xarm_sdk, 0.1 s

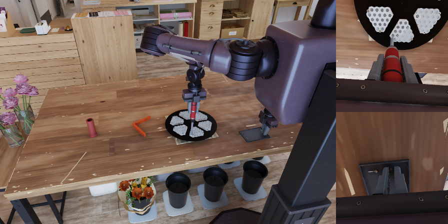R 373 -174 780, 0 0 -100, -100 -5 0, 9. L 416 249 962, 0 0 -100, 0 -100 0, 29. Base. Camera -520 563 1644, 80 -16 -58, -20 -98 -1
right.set_servo_cartesian([372.7, -173.6, 779.6, -179.9, 0.1, -86.9])
right.set_gripper_position(67)
left.set_servo_cartesian([416.4, 249.4, 962.1, -179.9, 0.0, -0.1])
left.set_gripper_position(227)
base.move(0.0, 0.0, 0.0)

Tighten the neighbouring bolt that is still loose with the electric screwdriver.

right.set_servo_cartesian([372.8, -173.5, 779.6, -179.9, 0.0, -86.9])
right.set_gripper_position(0)
left.set_servo_cartesian([416.2, 249.6, 957.2, -180.1, 0.1, -0.1])
left.set_gripper_position(2)
